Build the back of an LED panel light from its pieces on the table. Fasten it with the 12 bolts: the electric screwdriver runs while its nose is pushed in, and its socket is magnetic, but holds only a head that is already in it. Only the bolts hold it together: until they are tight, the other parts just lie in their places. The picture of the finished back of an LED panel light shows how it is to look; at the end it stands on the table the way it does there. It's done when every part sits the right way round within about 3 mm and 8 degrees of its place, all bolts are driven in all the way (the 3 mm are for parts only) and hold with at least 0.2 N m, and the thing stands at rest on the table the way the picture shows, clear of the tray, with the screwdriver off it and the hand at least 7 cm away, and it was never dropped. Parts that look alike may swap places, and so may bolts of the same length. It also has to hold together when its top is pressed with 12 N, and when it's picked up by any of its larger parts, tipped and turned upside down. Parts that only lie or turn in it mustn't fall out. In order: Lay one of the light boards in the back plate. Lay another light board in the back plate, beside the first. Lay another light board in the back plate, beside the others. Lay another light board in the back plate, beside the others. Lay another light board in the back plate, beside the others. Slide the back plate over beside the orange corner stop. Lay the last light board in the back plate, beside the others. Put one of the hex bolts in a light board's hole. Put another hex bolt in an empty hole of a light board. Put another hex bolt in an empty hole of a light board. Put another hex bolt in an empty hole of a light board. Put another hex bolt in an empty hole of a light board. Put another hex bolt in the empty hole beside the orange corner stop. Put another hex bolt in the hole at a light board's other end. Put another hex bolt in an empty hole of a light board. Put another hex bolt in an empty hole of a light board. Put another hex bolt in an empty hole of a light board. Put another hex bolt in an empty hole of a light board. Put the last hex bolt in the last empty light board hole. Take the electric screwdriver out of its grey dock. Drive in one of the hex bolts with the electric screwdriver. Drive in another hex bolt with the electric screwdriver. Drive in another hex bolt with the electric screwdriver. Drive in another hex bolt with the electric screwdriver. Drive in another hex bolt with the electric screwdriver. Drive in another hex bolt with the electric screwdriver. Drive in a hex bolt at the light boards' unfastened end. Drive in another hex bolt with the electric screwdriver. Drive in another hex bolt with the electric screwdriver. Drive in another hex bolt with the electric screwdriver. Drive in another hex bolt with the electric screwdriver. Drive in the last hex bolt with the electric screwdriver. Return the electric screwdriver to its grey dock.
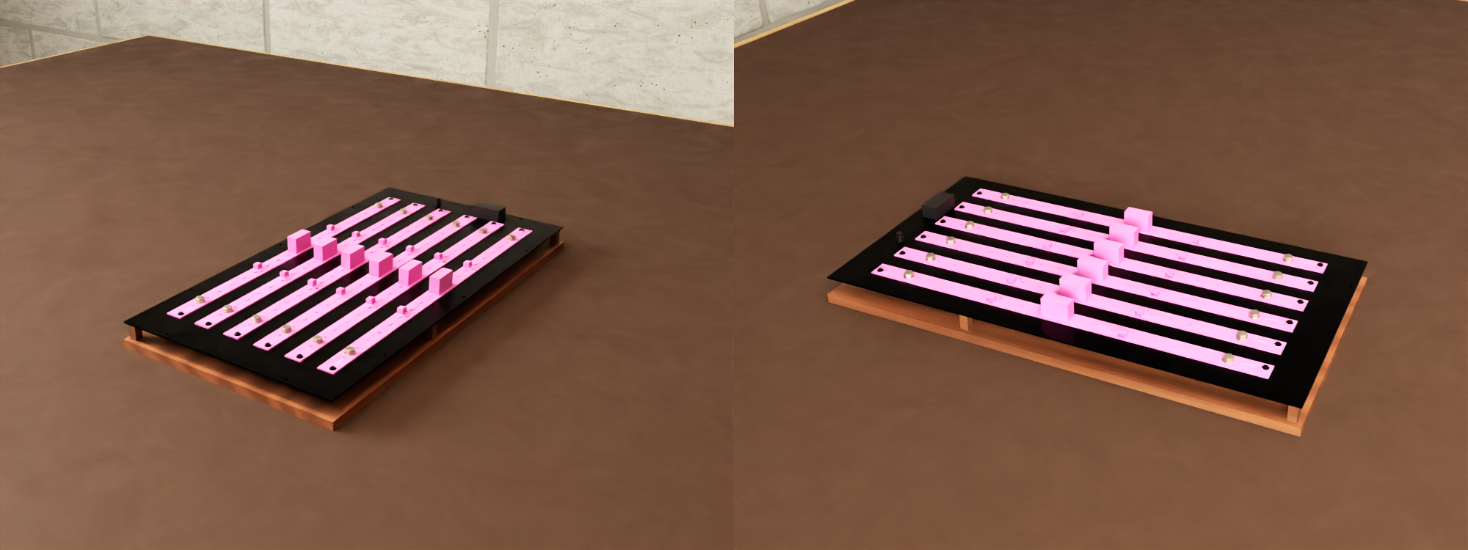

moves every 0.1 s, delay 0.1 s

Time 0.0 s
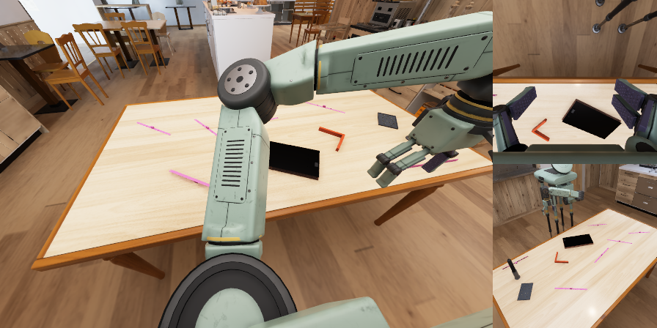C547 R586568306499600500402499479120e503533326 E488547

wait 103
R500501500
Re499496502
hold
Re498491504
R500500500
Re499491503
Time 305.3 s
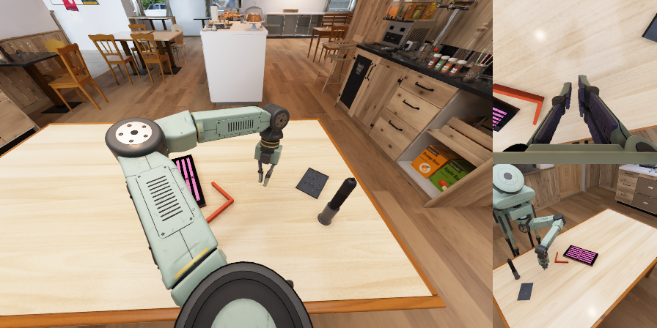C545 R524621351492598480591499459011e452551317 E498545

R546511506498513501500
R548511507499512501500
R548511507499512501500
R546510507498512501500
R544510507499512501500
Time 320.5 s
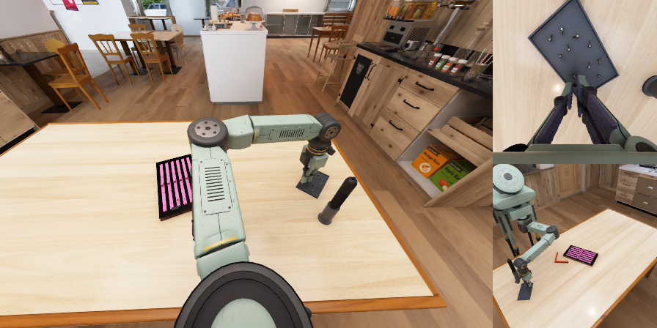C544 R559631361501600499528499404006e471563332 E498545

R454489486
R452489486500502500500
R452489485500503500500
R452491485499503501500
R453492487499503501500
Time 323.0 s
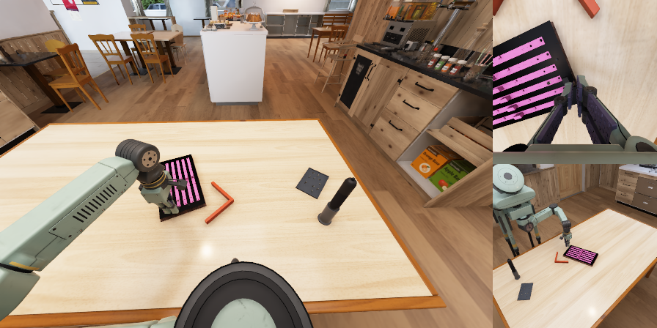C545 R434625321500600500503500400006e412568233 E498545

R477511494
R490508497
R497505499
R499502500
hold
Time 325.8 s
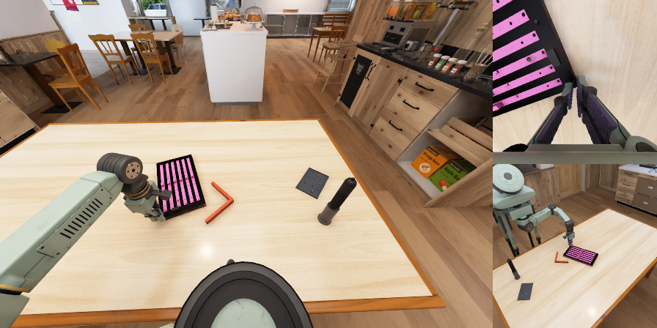C545 R424631318500600500501500400006e413571228 E498545

hold
hold
hold
hold
hold
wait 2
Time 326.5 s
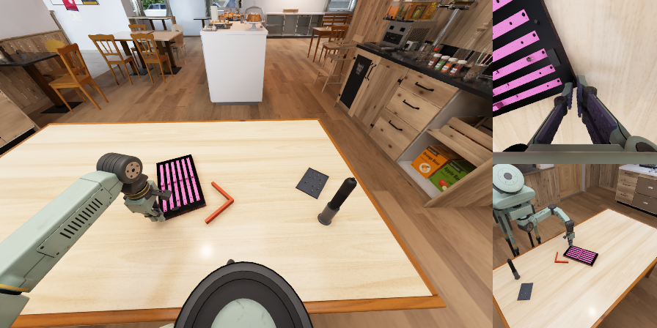C545 R424631318500600500501500400006e413571228 E498545

R500500500500500500503
hold
hold
R501500500500500500506
R500499500500500499500
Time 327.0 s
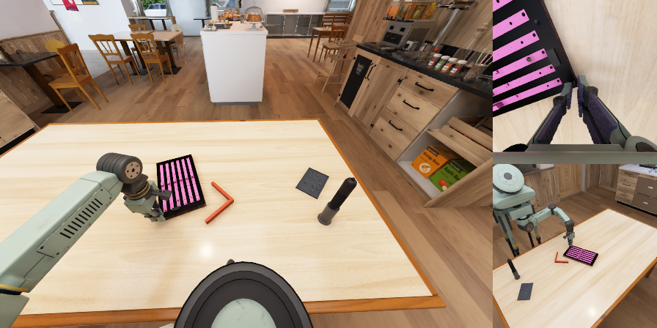C545 R424631318500600500501500400010e413571228 E498545

R500498500500499498500
R500497500500497494500
R501496500501494488500
R500497500502491481500
R500498500503489476500
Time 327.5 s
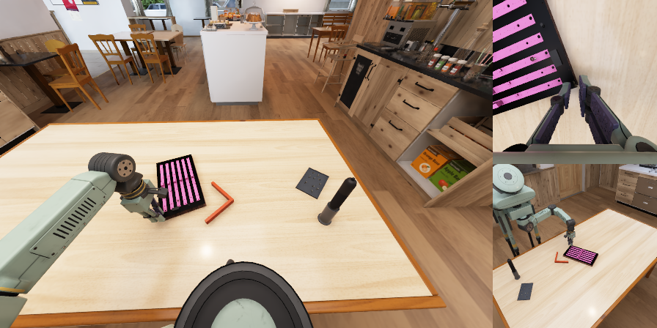C545 R424630317513599501508500400015e413575226 E498545

R500499499504487473500
R499500499505487474500
R499501499506488474500
R500501498508488474500
R500501498509490473500
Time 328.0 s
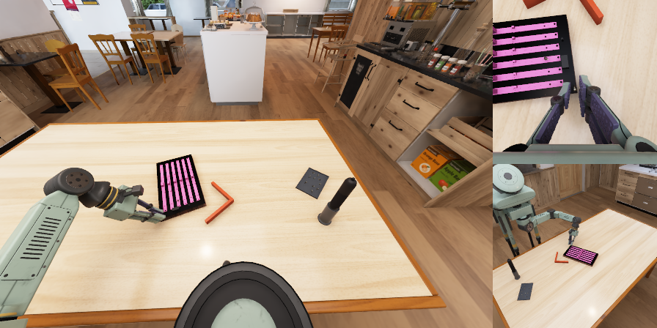C545 R424630317556581517530500405015e416592219 E498545

R499502499510493474500
R498503499511496474500
R498503499511499475500
R498502499509500479500
R499502500506500485500
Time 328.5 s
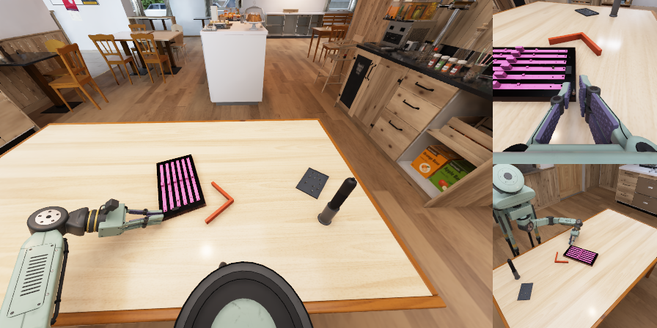C545 R424631316584542536539500408015e423611219 E498545

R500501500503500492500
R500500500501500497500
hold
hold
hold
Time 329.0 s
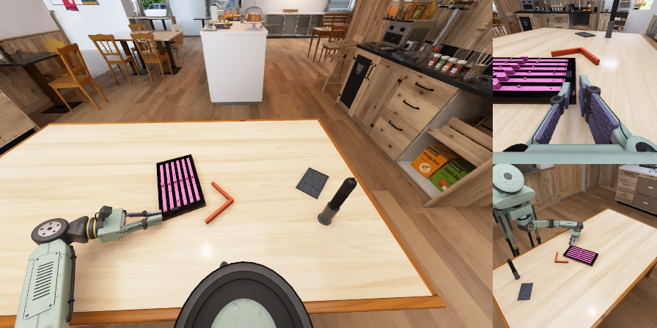C545 R423631316588531537539500408015e424614221 E498545

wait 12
R500500500500500500496
R500501501
R500502501
hold
R500502500
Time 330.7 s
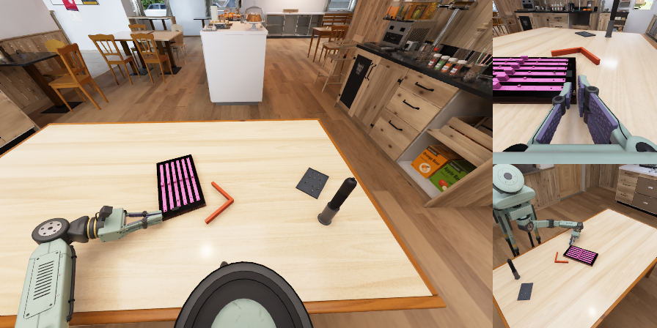C545 R423631316588531537539500408011e424614221 E498545

hold
R500501500500500500496
hold
hold
hold
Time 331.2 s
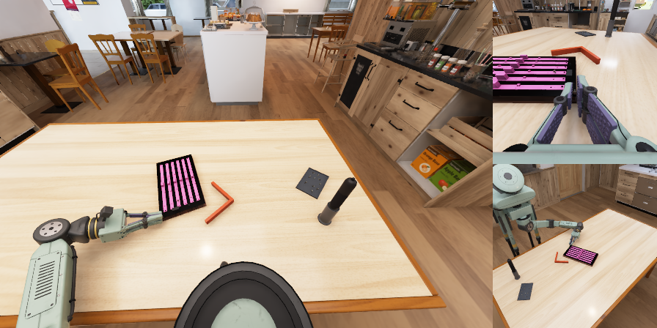C545 R423632316588531537539500408007e424614221 E498545

hold
R500500500500500500497
hold
hold
hold
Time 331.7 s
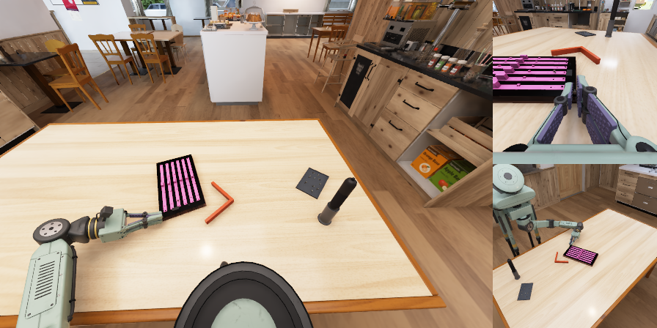C545 R423632316588531537539500408006e424614221 E498545

hold
hold
hold
hold
hold
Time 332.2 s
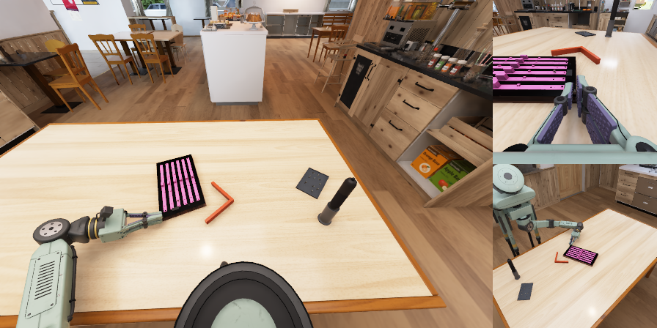C545 R423632316588531537539500408006e424614221 E498545

hold
hold
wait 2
R501499500499500502500
R501496500498500505500
R502492500496500511500
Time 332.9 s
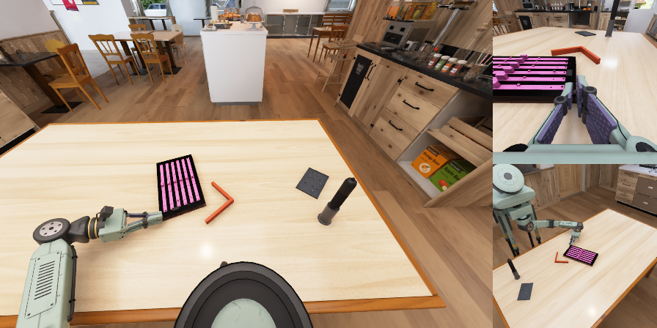C545 R424632316587533537539500408006e423613220 E498545

R502489501493500516500
R503487501490498521500
R504486502489496524500
R505488504488490523500
R505492506489483520500
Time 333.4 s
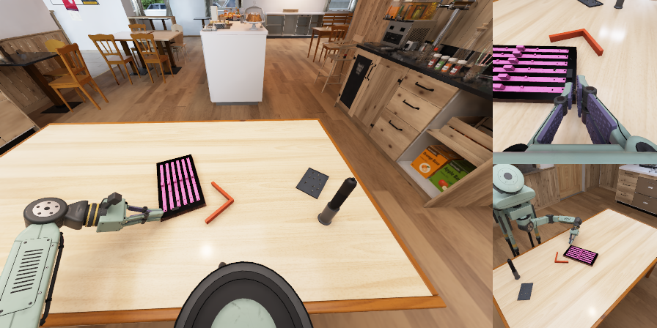C545 R425625317568566532543500410006e419596214 E498545

R506495507489476516500
R506497508490471513500
R506499510489469510500
R505500511489469508500
R504501512487469507500
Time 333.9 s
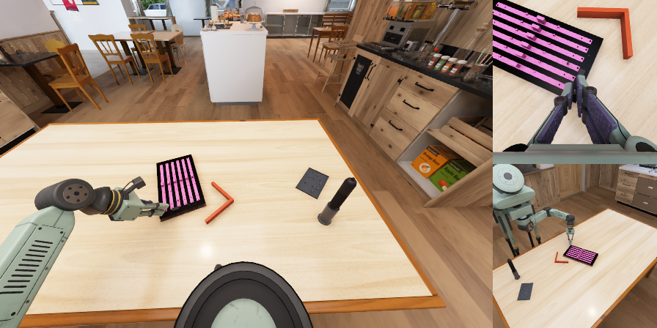C545 R428624322529588538581499441006e418577210 E498545

R503502511486469506500
R502502512486469505500
R502502512486469503500
R501502512486469501500
R500503512485469499500
